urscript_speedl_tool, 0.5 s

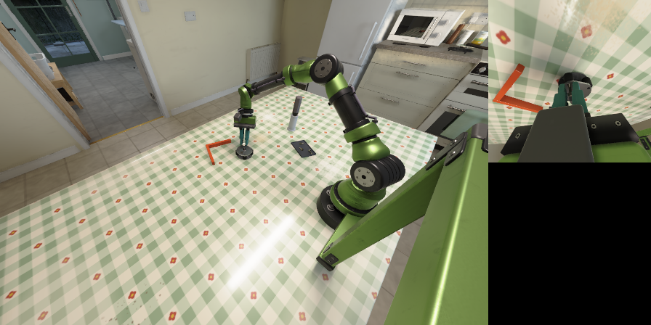R 0 497 608, -4 94 -33, 98 -2 -19, 14. Camera 547, 0 73 69, 100 0 0

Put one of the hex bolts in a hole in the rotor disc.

speedl(in_tool([0.011, -0.001, 0.001, -0.01, -0.52, -0.03]), a=5)
rq_move(254)
